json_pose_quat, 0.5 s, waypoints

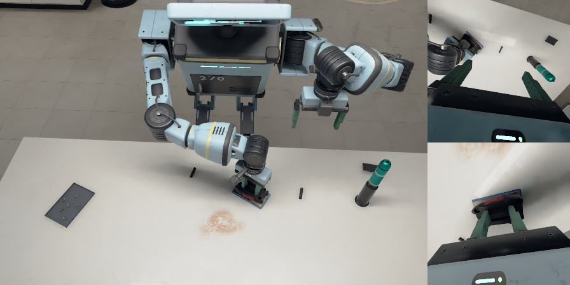R 486 103 48, 0 0 -100, -53 -85 0, 42. L 444 265 336, 0 0 -100, 0 100 0, 110. Base. Camera 1127 16 1073, -63 -4 -78, -6 100 0
{"right": {"position": [0.486, 0.103, 0.048], "rotation": [0.001, -0.962, 0.274, 0.000], "gripper": 0.042}, "left": {"position": [0.444, 0.265, 0.336], "rotation": [0.001, -0.001, 1.000, -0.001], "gripper": 0.110}, "base": [0.000, 0.000, 0.000]}

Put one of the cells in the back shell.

{"right": {"position": [0.485, 0.103, 0.045], "gripper": 0.032}}
